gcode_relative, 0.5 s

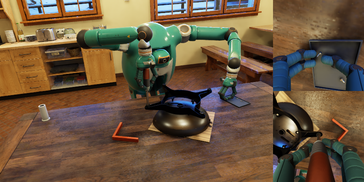R 477 -271 256, 1 -1 -100, 0 -100 1, 18, tips 0 -19 146, 12 16 146, -12 17 146. L 439 306 5, 5 -16 -99, 11 98 -15, 9, tips 0 14 130, 12 -13 131, -12 -13 131. Base. Camera 1248 -638 614, -85 34 -41, 41 91 -8

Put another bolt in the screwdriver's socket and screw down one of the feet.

T1 G91 G1 X0.0 Y0.0 Z-1.2 A0.0 B0.0 C0.0 S3.6
T1 M100 (thumb) 0.0 0.9 0.0
T2 G91 G1 X-0.2 Y0.1 Z-0.4
